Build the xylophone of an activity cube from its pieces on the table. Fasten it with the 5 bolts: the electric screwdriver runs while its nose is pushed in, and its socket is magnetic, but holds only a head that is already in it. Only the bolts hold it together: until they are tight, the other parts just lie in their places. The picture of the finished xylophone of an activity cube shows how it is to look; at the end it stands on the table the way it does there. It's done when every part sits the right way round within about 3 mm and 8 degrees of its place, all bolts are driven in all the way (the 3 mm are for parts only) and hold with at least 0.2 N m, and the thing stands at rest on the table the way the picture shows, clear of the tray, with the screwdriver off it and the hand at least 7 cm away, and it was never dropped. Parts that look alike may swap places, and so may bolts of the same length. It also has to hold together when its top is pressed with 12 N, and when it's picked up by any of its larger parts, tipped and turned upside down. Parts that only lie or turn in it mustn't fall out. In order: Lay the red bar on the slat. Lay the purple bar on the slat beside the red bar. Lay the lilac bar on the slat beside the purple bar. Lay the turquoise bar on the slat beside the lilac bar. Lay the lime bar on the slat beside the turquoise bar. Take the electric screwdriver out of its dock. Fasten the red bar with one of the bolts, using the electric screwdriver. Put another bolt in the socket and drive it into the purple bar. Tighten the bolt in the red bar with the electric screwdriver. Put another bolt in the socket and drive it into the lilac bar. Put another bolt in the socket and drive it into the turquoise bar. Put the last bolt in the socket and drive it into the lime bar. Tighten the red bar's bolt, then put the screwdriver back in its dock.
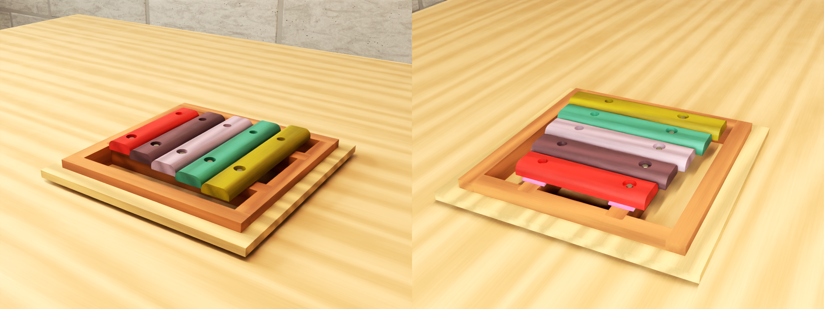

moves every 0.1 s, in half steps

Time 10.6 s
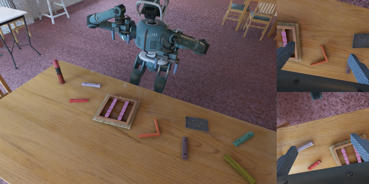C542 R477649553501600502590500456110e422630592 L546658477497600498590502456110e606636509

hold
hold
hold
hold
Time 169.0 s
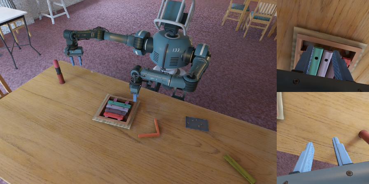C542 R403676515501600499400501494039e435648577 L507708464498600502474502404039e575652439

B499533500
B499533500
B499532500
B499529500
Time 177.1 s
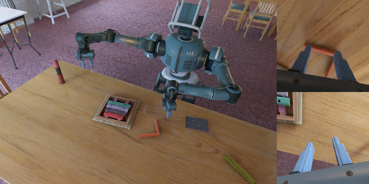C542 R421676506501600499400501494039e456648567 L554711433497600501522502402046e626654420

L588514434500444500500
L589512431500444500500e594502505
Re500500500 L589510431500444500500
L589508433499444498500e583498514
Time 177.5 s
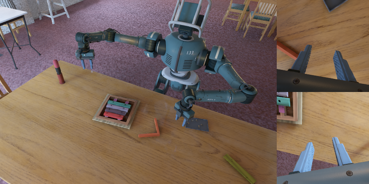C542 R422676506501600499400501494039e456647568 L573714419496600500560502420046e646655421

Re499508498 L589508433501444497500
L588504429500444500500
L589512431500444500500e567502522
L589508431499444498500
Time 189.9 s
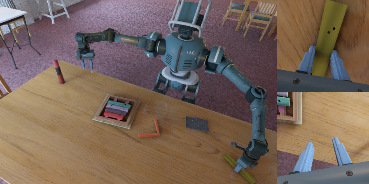C542 R421676506501600499400501494039e456647568 L643740361500600497583502555031e669666430

R502500499500500500507 L500498500
R513500496 L500486500
R530498487499498498500 L500468500
R550496479497496495500 L500450500
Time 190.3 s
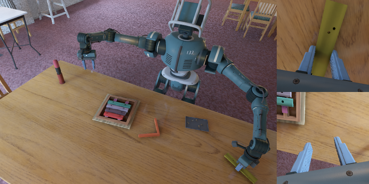C542 R426675504501600499400501493046e456647568 L643735361500600497583502555031e669664430

R569496472494492487500 L500438500
R589496467487484479500 L498440501
R604494462484478472500 L494448505503500501500
R608492457480476470500 L485458514504498503500
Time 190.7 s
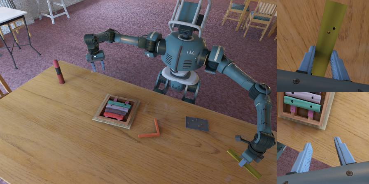C542 R445675497517598491403515480046e456648568 L642723361499600497583502555031e672660431

R607492455477476467500 L476462523504496509500
R607494455474476466500 L463464538508494516500e522484513
R607494455472476467500 L452462551514492524500
R603494455471476470500 L437466563519488533500
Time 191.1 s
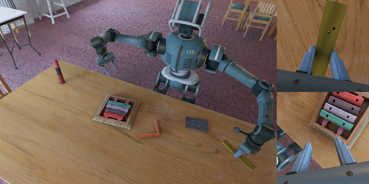C542 R467674487542588479414531459046e456648569 L634715370486599504580509560031e676657433

R603496455470478470500 L425470573523486538500
R603492455467478470500 L419470580527484540500
R604492457467480470500 L419470583529484541500
R604492457466482472500 L420474582529486541500
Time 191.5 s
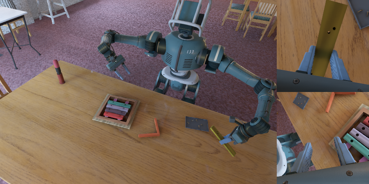C542 R486673479561574470427536441046e456649568 L619709385460590517570517570031e682658438

R603490455464482473500 L422476581531486540500
R604488453462484472500 L421474584531486540500
R602488454462486472500 L421474584533488539500
R599488457462488474500e494508465 L423472583533490539500e518502518
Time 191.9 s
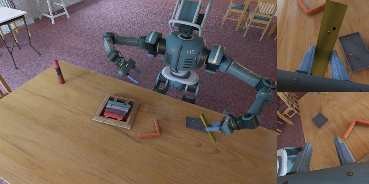C542 R511671469579548461444530423046e454652563 L600702404433567532556518581031e687660443

R599486457461488475500 L423470583535490538500
R601484456459490476500 L423470583536490540500
R602486458459494476500 L423474583537492538500
R602486458459496476500e499540431 L427472581537492538500
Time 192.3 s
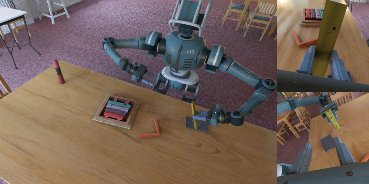C542 R533668460588521457453516413046e453656552 L584696422416536541547510588031e689662445

R596488459462496477500 L431472577536494536500e496526500
R583490461469498482500 L441476565530496530500e491540500
R574492465476500487500 L448478557523498524500e487558506
R564496471485502492500 L457484548518500518500
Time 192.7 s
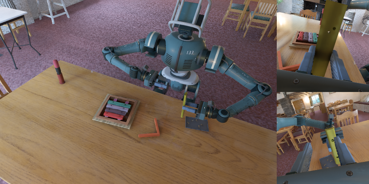C542 R550667452590502456456503410046e455666536 L572691436410509543543501590031e688672446

R554498473491502496500 L463486543513500513500e488538504
R543502479 L470492538
R530502483497500499500 L479494526502500504500
R518502491 L487496515501500502500e497516504
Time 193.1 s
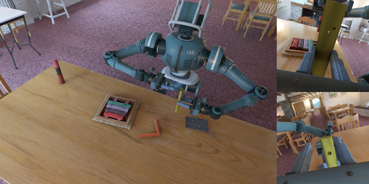C542 R559667448590499456456501410046e458669526 L566689442410503544544499590031e686677446

R507502496
R502500499 L499500503
hold
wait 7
B500499500
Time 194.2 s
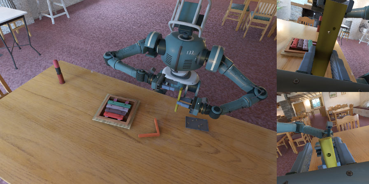C542 R559667447590499456456501410046e459670525 L566689443410503543543499590031e685679446

B499496500
B499492500
B498487500
B498482500
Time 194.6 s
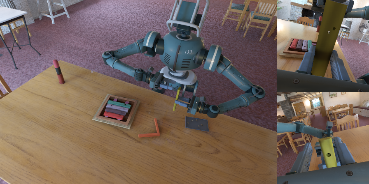C542 R556667450590499456456501410046e456670527 L563689445410503543543499590031e683679448

B497477500
B496473500
B495470500
B495468500
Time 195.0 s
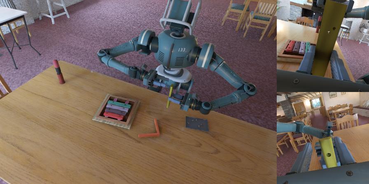C542 R548667456590499456456501410046e447670533 L554689451410503543543499590031e674679455

B495466500
B495464500
B495462500
B495462500
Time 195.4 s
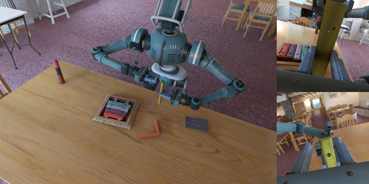C542 R535667464590499456456501410046e434670542 L541689460410503543543499590031e661679463

B494462500
B494464500
B495465500
B496468500
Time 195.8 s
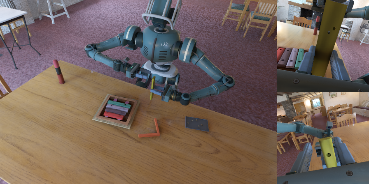C542 R520667475590499456456501410046e421670551 L527689470410503543543499590031e648679473

B496471500
B496474500
B496478500
B497482500
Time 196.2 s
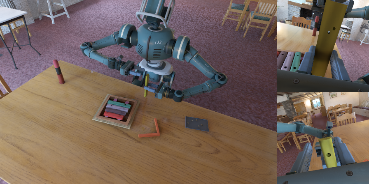C542 R512667480590499456456501410046e412670558 L519689476410503543543499590031e638679479

B498487500
B499492500
hold
hold
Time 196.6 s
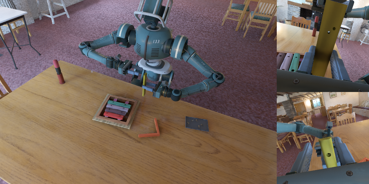C542 R509667482590499456456501410046e409670560 L516689478410503543543499590031e635679481

hold
hold
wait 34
R502500499
R508500494
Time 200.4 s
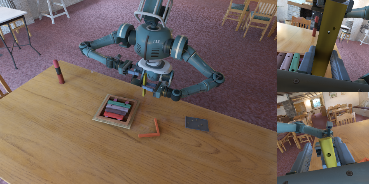C542 R509667482590499456456501410046e409670560 L516689478410503543543499590031e635679481

R515502490
R521504485498502501500
R525506483
R526504485500502500500
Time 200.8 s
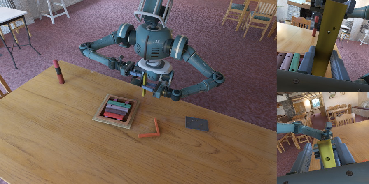C542 R514668479589499455455500411046e411670555 L516689478410503543543499590031e635679481

R521502489
R514500493
R509500496
R505500497
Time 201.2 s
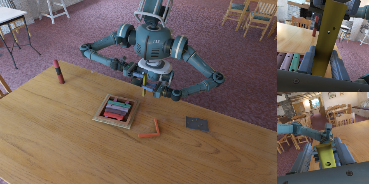C542 R517668478589499455455500411046e412669551 L516689478410503543543499590031e635679481

hold
hold
R500500500500500500460
R500500500500500500460
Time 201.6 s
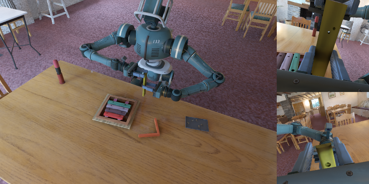C542 R517668477589499455455500411038e412669551 L516689478410503543543499590031e635679481

R500500500500500500460
R500500500500500500467
hold
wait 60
L500500500500500500515
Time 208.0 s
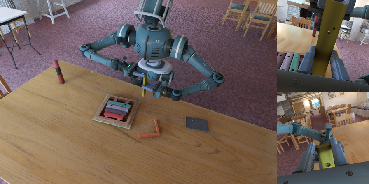C542 R517668477589499455455500411031e412669551 L516689478410503543543499590031e635679481

hold
hold
hold
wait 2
R495498503 L505500497
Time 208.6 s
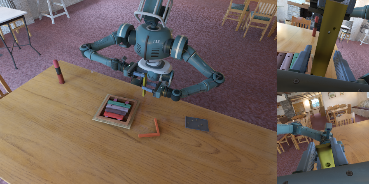C542 R517668477589499455455500411031e412669550 L516689478410503543543499590046e635679481

R484498508 L518500491
R476500510501500502500 L531500482499500498500
R472502507 L539498476496500496500
R473504496502500508500 L546496466487500488500
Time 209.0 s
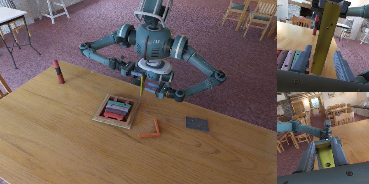C542 R514668479589500455455500411031e410669555 L520689475410504543543499590046e638675483

R473506482505500515500 L555494457474502475500
R475510477509500522500 L561494447464504464500
R481518480511500526500 L561492443462504459500
R486530485511500530500 L563490442461506457500
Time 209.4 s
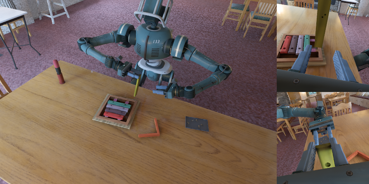C542 R508670476588513455455499411031e409656554 L532688466414530542546509589046e643665484

R490546489513498536500 L562488440461508457500
R488558490518498545500 L564488439461510457500
R488570495520498553500 L566488440460512455500
R487576496521498556500 L566488440462514454500
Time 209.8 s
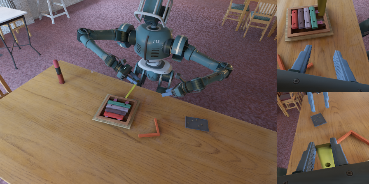C542 R505682473579547460457495410031e414635548 L548685452435570530557518580046e642661482

R487578500524496557500e583380447 L564486439463516453500
R486576503524496557500 L563484437465516453500
R487572504524496557500 L563480437468518453500
R487570504524494557500 L563478437468520453500
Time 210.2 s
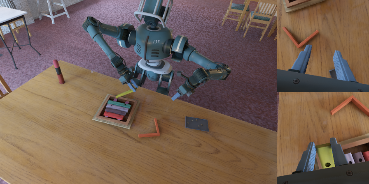C542 R502697474553581474462495407031e433614536 L561681439466593515571515569046e635659475

R487568504524494557500 L562482440471520454500e469474473
R487566506523494555500e622476444 L555482445477516458500e479466481
R490566507524494553500 L548482454483512466500
R490564507522494545500e587530454 L539486462489508479500e492480493
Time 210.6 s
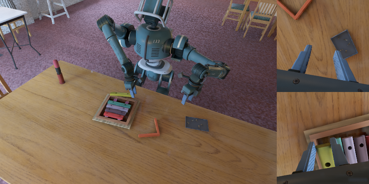C542 R500711475516598492469498405031e459609524 L574678427496600500581503558046e629654470

R492554502515496530500e549536460 L524490472496506491500
R495550503509498518500e522540469 L516494483
R498536501 L504498491499502498500e501490502
R500522500e495520489
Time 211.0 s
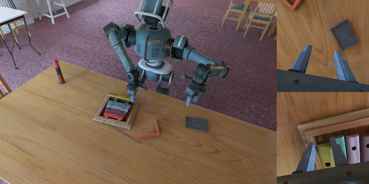C542 R499721475501600500471501404031e466616517 L578676423500600498583501556046e629651470

Re487516496
R501504502500500500500
hold
hold
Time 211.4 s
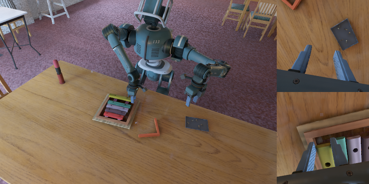C542 R499723475501600500471500404031e464618516 L578676423500600498583501556046e629651470

hold
hold
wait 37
R502508499e494510496
R502516499
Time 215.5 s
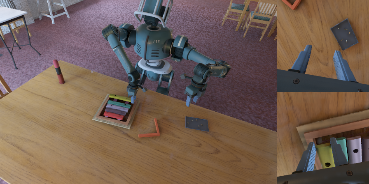C542 R499724475501600500471501404031e463619516 L578676423500600498583501556046e629651470

R502522499498498501500e493522490
R503524501
R503524501e494522492
R502520499
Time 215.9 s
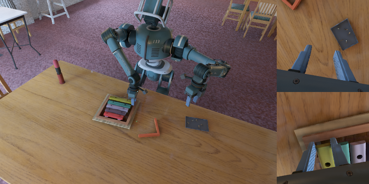C542 R499729475501600499472500404031e462623514 L578676423500600498583501556046e629651470

R499514498e488520495
R497508499
R498506501e486514498
R500504500
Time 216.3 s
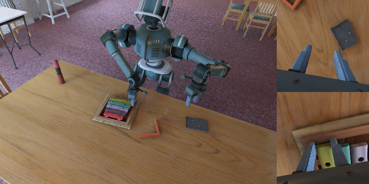C542 R499731475501600499472500404031e460626513 L578676423500600498583501556046e629650470

R500504500e488512499
R500502500500500500515
R498500501500500500506
hold
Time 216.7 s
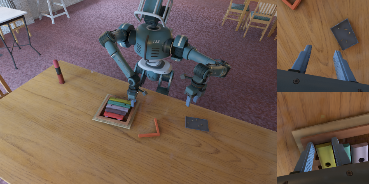C542 R499731475501600499472500404037e458628513 L578676423500600498583501556046e629650470

R500500500
hold
R504500500e493510499
R508500498
Re491514500
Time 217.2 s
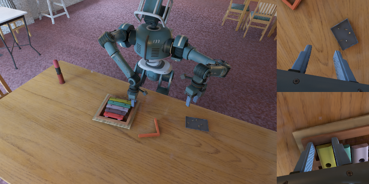C542 R500731475501600499472500404037e458629513 L578676423500600498583501556046e629650470

R504500500
hold
hold
R500500500500500500463
